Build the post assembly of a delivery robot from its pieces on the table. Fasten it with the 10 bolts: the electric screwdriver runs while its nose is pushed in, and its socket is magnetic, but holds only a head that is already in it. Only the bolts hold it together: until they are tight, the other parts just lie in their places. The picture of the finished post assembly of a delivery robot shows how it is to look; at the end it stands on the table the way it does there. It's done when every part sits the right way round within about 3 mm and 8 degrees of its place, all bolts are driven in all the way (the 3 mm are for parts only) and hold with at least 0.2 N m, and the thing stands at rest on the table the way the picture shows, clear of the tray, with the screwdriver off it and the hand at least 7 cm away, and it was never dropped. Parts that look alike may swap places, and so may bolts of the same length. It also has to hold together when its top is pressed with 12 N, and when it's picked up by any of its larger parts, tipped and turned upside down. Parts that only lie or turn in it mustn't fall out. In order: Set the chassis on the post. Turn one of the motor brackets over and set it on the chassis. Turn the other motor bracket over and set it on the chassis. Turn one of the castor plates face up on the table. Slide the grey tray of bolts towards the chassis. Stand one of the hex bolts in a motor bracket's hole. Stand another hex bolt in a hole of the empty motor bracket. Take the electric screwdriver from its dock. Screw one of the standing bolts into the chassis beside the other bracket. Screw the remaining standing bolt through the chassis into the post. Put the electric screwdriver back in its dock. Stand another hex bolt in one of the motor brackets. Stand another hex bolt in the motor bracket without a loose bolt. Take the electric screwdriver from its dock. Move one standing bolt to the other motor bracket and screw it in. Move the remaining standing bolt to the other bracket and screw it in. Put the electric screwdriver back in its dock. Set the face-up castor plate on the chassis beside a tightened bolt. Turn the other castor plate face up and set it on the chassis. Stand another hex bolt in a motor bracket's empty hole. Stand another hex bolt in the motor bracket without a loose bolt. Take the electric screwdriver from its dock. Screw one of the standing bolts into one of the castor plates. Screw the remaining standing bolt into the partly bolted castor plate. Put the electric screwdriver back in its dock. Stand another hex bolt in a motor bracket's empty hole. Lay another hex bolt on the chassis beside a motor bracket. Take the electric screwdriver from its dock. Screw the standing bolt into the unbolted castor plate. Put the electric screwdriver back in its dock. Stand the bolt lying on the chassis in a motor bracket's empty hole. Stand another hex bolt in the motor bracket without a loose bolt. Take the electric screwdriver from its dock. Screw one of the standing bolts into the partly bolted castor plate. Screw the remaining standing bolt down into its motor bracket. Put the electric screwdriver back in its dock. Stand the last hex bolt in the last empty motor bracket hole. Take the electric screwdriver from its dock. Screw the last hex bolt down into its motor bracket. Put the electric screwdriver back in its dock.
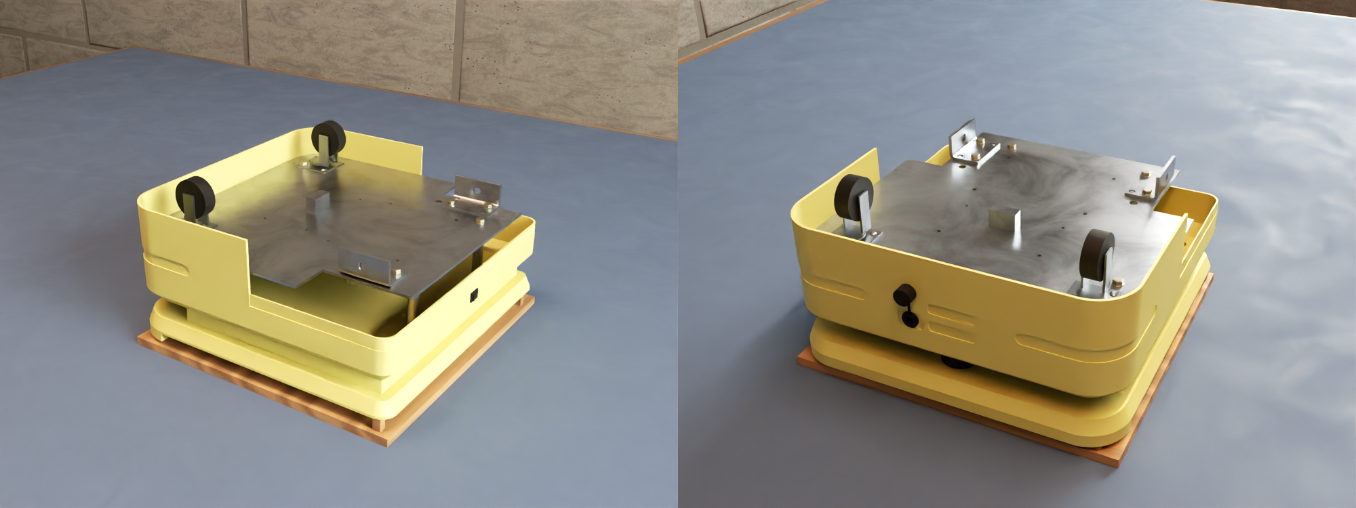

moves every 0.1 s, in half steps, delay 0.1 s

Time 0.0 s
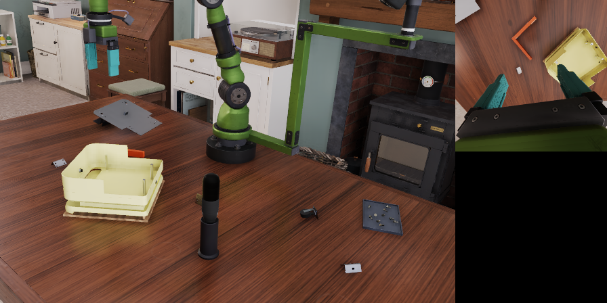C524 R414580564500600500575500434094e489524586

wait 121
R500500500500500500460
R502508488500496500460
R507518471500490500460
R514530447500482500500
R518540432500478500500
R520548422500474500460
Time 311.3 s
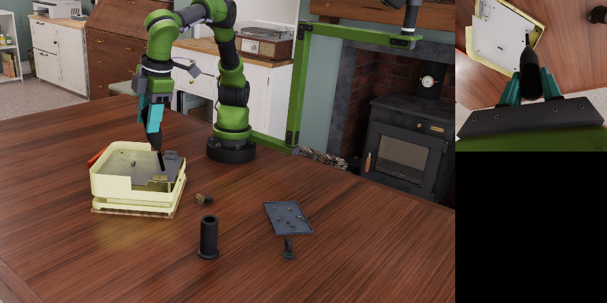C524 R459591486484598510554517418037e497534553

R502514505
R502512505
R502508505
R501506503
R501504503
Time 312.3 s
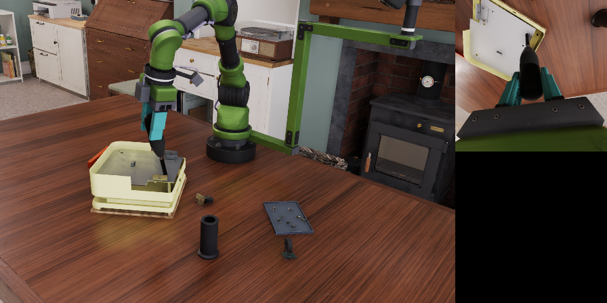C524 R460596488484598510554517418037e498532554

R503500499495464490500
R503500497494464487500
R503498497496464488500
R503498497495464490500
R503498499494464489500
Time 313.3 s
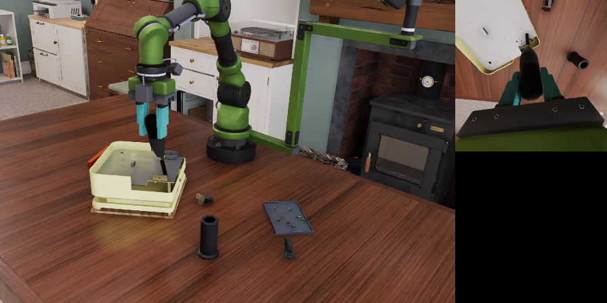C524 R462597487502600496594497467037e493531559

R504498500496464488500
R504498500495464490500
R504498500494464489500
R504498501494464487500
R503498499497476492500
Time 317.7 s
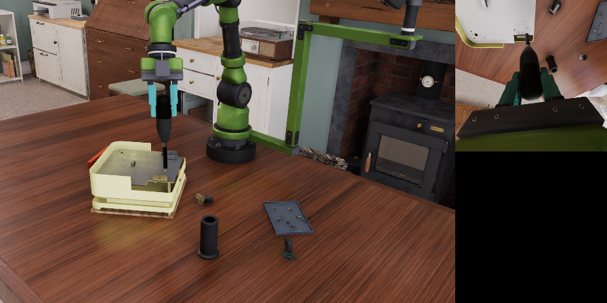C524 R467588495507595469599498514037e501523580

hold
hold
hold
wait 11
R501498503
R502496516499500502500
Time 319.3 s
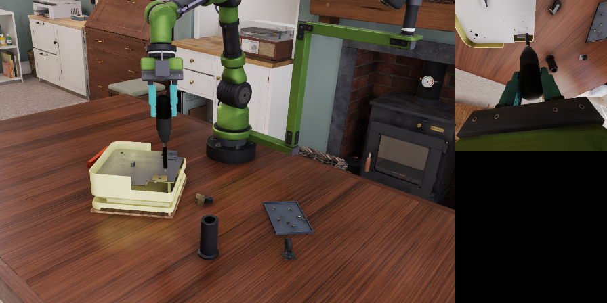C524 R467588495507595469599498514037e501523580

R505494536497500501500
R507492559497500501500
R510492575497500501500
R511494583
R512498584497500501500
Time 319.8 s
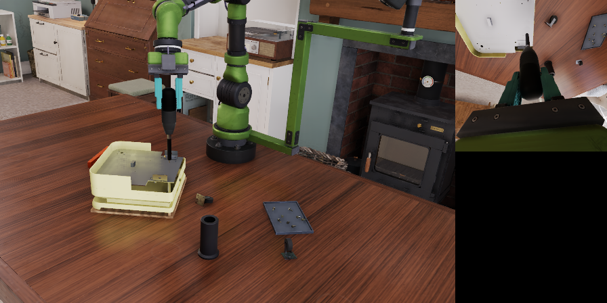C524 R469586508505594466599499514037e509521589

R512506573
R510514557499500502500
R505522536
R503524514
R499516502
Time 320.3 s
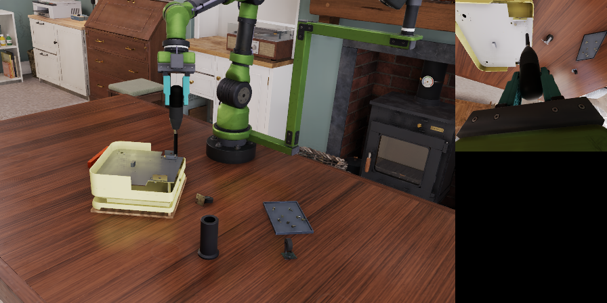C524 R472590523504594465599501514037e520522600

R500506500
hold
hold
hold
hold
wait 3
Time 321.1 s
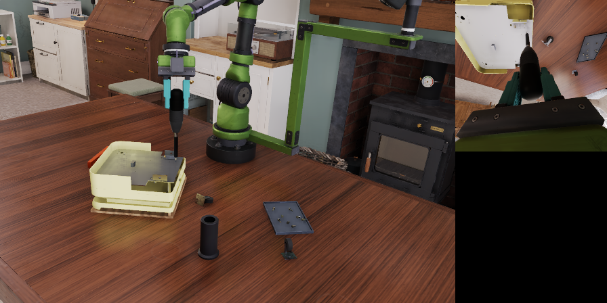C524 R472592523504594466599501514037e520522600

hold
hold
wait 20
R499500502
R499504502
R498508499
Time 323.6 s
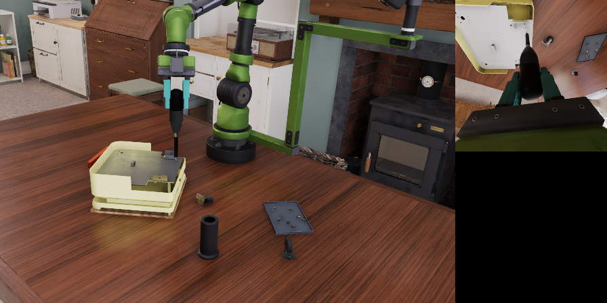C524 R472592523504594466599501514037e520522600

R500510500
R503508499
hold
R501502498
R501504498
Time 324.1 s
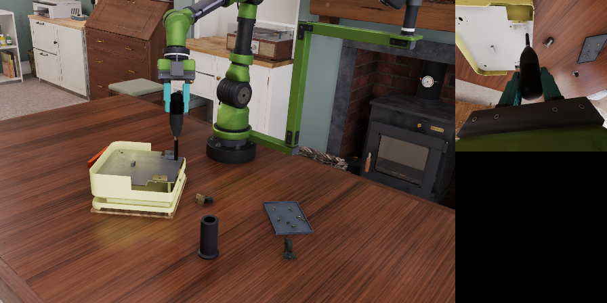C524 R472594523504594466599501514037e519522600

R500506500
R500498500
hold
hold
hold
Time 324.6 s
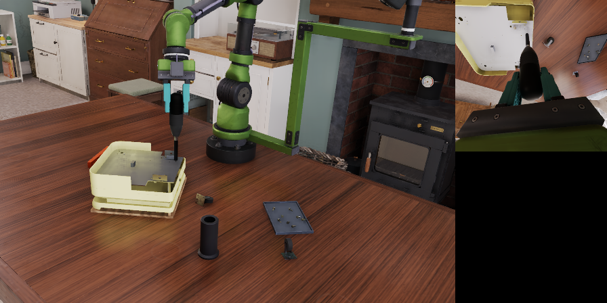C524 R472594523504594466599501514037e519522599

hold
hold
hold
hold
R499498502
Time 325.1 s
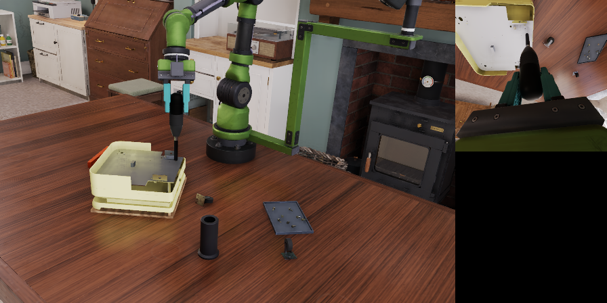C524 R472594523504594466599501514037e519522599

R496500505
R493500506
hold
R500500500
R507500498
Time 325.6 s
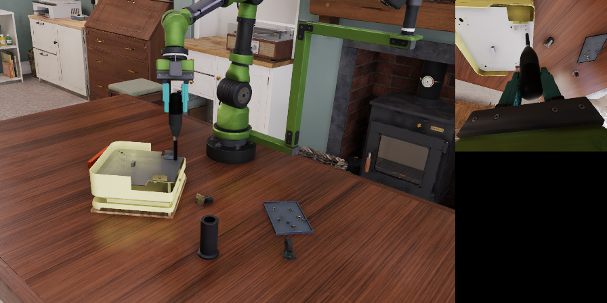C524 R471594524505594465599500514037e519522600

R508500497
hold
R501500498
R498500499
R497500501
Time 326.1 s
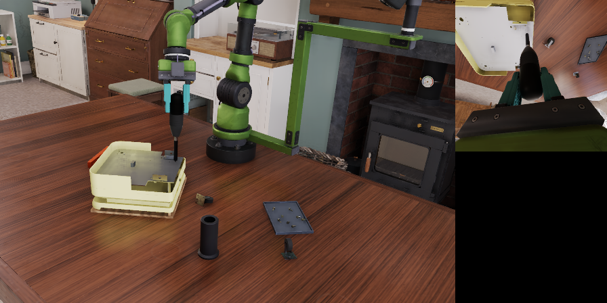C524 R472594523504594466599501514037e519522600

hold
hold
hold
hold
hold
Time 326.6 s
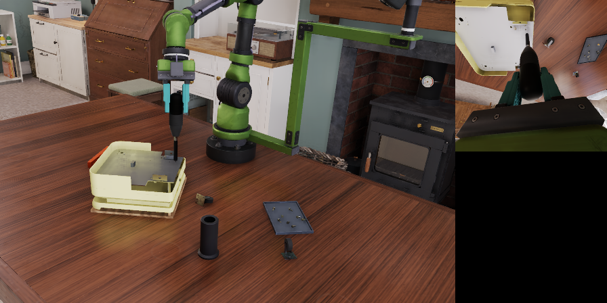C524 R471594523504594466599501514037e519522600

hold
hold
hold
hold
hold
hold
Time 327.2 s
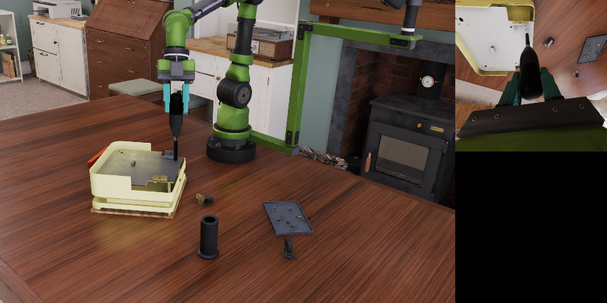C524 R471594523504594466599501514037e519522600

hold
hold
hold
hold
hold
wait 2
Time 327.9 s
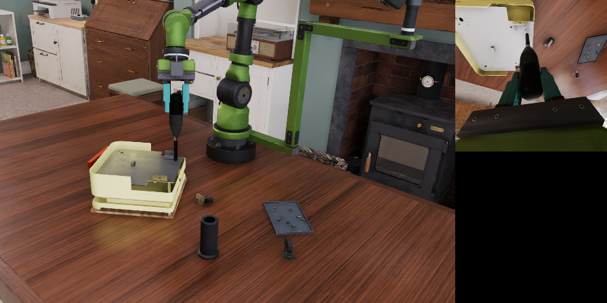C524 R471594523504594466599501514037e519522600

hold
hold
hold
R500504500
R500508500
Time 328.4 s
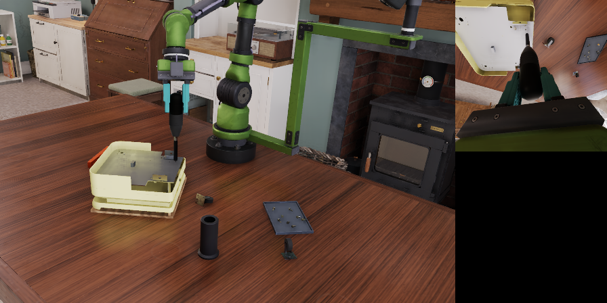C524 R471594523504594466599501514037e519522600

R500508500
R500506500
R500508500
hold
hold
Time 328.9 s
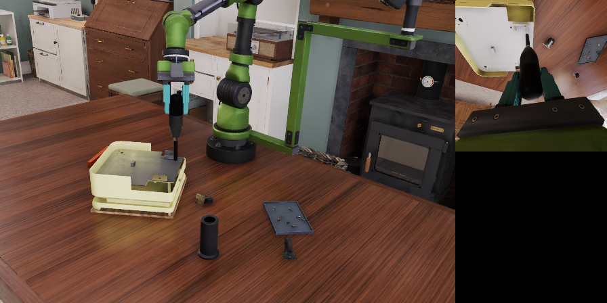C524 R471595523504594466599500514037e519522599

hold
R500508500
hold
hold
hold
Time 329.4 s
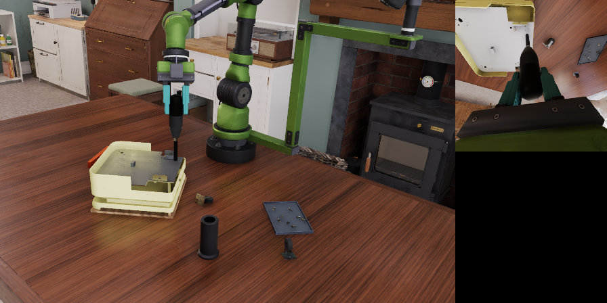C524 R471595523504594466599500514037e519522599

hold
hold
hold
R500508500
hold
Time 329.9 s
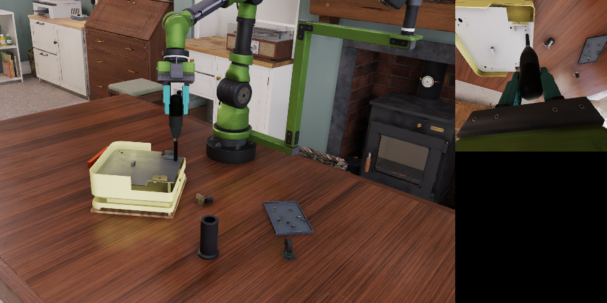C524 R471596523504594466599500514037e519522599

hold
hold
hold
hold
R500508500
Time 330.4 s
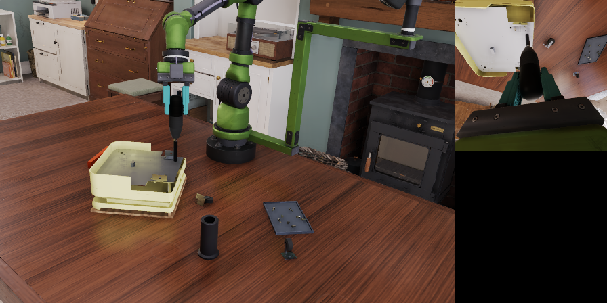C524 R471596523504594466599500514037e519522599

hold
hold
hold
hold
hold
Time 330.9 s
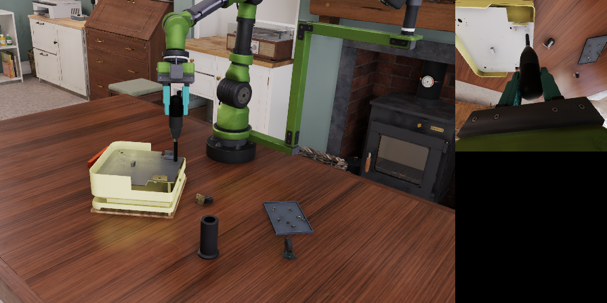C524 R471596523504594466599500514037e519522599

R500508500
hold
hold
hold
hold
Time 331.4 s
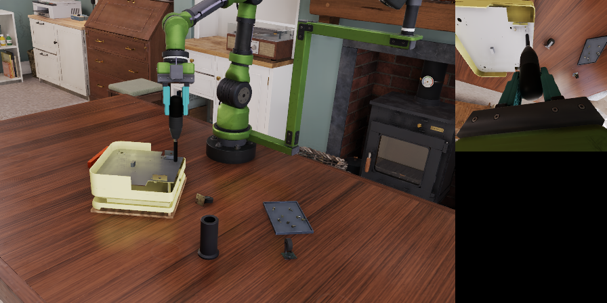C524 R471596523505594466599500514037e519522599

hold
R502508501
hold
hold
R500506500
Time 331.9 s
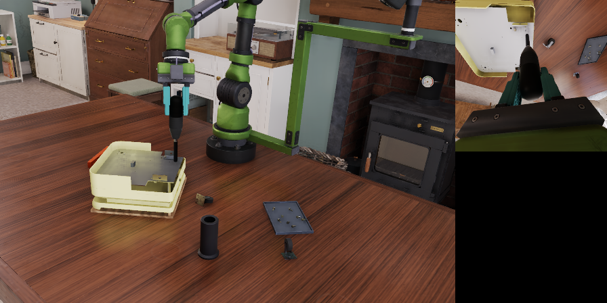C524 R471596523504594465599501514037e519522599

hold
hold
hold
R500504500
R500494500
